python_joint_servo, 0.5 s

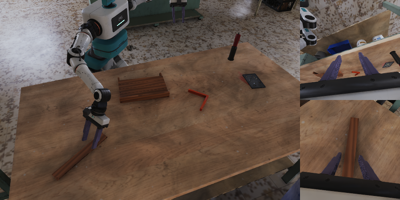R joints 101 67 -118 43 -105 77 -96, 416 -793 806, -12 -49 -86, -97 24 0, 62. L joints 47 83 -24 97 114 -89 -44, 445 388 940, 29 -50 -82, 87 50 0, 62. Torso joints 224. Base. Camera 939 -1209 1693, -30 64 -70, 90 43 0
right.servo_j([1.771, 1.164, -2.059, 0.750, -1.824, 1.342, -1.678])
right.gripper.move(0.062)
left.servo_j([0.825, 1.455, -0.425, 1.693, 1.988, -1.550, -0.772])
left.gripper.move(0.062)
torso.move(0.224)
base.move(0.000, 0.000, 0.000)

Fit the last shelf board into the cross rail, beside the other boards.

right.servo_j([1.677, 1.143, -2.047, 0.660, -1.772, 1.262, -1.716])
